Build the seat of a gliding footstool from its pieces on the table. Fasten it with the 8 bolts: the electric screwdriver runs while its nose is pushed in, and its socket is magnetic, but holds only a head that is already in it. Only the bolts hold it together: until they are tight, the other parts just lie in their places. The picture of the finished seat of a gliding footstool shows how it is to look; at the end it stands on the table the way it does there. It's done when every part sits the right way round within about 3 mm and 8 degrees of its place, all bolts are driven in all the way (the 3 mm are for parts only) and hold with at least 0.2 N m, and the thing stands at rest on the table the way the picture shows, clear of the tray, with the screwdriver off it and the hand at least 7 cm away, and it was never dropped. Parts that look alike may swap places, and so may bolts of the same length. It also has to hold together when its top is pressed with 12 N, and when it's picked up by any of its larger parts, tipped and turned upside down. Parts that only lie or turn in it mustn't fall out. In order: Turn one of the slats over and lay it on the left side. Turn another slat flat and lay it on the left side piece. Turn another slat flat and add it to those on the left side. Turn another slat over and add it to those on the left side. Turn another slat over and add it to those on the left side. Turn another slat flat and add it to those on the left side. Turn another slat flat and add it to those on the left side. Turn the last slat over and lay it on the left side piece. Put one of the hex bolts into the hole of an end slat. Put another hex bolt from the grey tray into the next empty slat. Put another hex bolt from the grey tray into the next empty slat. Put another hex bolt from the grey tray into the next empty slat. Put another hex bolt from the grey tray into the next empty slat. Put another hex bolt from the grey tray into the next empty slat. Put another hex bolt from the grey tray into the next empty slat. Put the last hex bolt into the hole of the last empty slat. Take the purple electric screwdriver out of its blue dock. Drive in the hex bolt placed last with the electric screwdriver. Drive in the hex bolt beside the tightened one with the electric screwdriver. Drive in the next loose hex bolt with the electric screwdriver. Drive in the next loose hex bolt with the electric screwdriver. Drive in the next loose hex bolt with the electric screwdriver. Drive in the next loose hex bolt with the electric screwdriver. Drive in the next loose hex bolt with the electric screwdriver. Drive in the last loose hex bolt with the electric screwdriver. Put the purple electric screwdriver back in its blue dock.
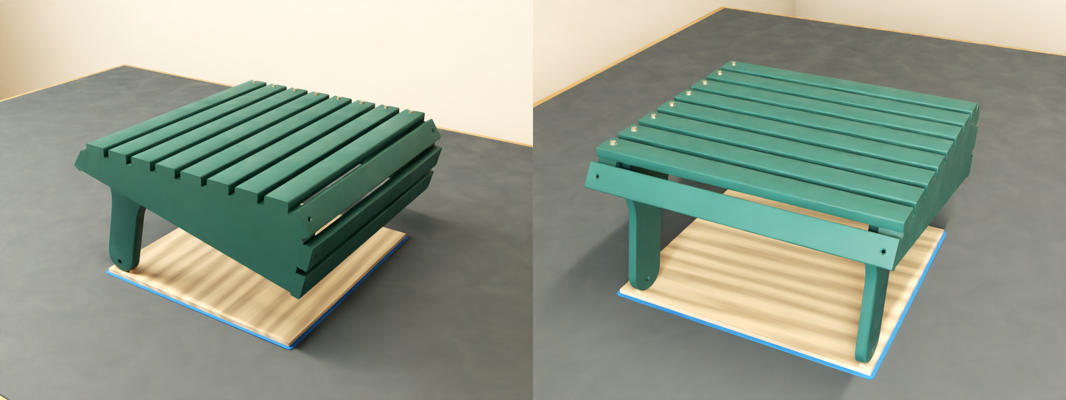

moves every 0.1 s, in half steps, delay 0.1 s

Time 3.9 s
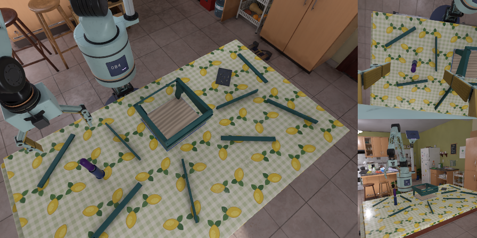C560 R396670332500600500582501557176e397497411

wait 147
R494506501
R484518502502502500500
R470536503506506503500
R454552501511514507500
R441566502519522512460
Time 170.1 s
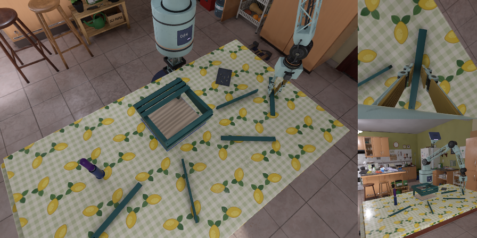C560 R655753451500600500598500481025e616561481

hold
hold
hold
hold
hold
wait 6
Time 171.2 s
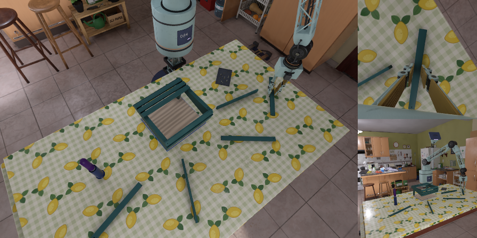C560 R655753451500600500598500481025e616561481

hold
hold
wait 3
R500492500
R498478500
R494460503500494500500
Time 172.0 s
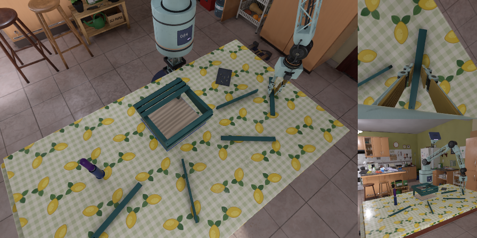C560 R655752451500600500598500481025e616560481

R487442511500484500500
R478430518500468500500
R472426521500452498500
R470426521502442498500
R465424523504438498500
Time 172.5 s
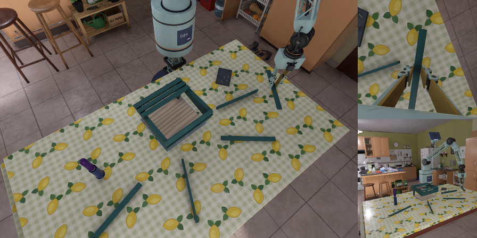C560 R650735454503600498599497510025e606541488

R465424525504438498500
R465426526504438498500
R465426526506438501500
R467428525506438501500
R469432523506442501500
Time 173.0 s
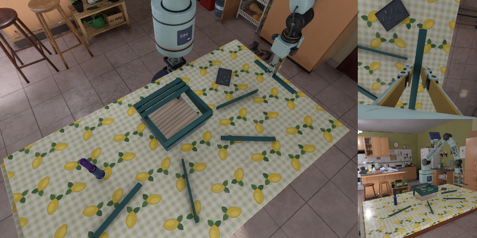C560 R641714461506600502577494564025e592523494

R472438519506452499500
R474448515504466500500
R480462514504482502500
R491476509
R498492504
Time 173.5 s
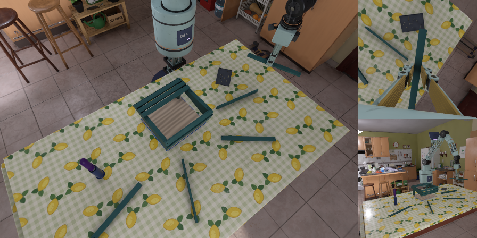C560 R635700465505600507552492585025e584514499

R500498500
hold
hold
hold
B500497500
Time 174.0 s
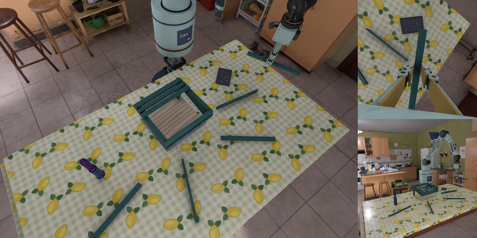C560 R635699465504600507552491585025e584514499

B500491500
R498500500500500498500 B500484500
B500478500
B500471500
R500498500 B500465501
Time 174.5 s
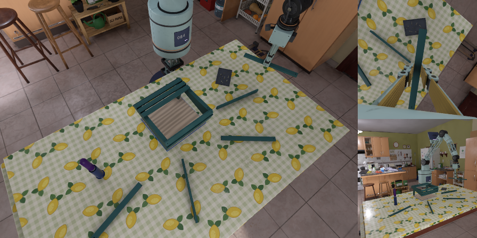C560 R628700461505600507552491585025e579514495

B500459501
B500454500
B501450500
B501445501
B500442501
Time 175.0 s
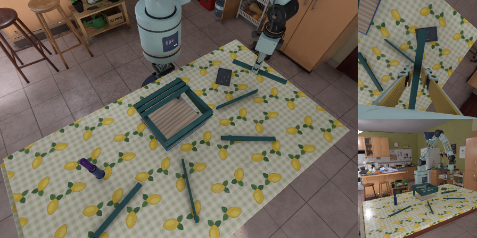C560 R609699447505600507552491585025e560514482

B499438501
B500436500
B501434501
B500432501
B499431501
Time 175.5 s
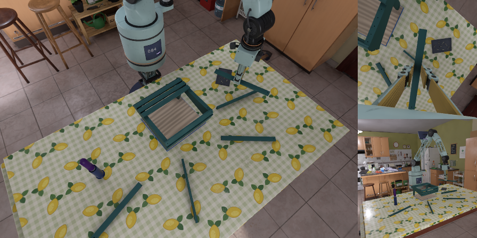C560 R577700426505600508552491585025e526514459

B499431500
B500432500
B500434501
B500436501
B500439501
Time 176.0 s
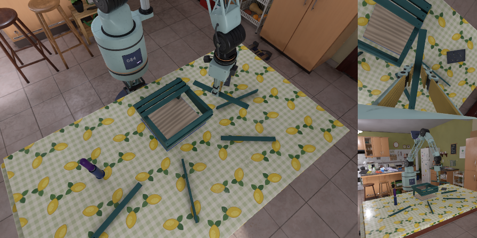C560 R547699406505600508551491585025e496514438

B500442501
B500446500
B499451500
B499456500
B500461501
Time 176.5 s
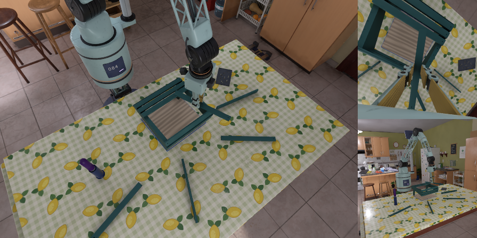C560 R524699390505600508551491585025e472514422

B500466501
B500472500
B500479500
B500486500
R502500500498500502500 B500493500
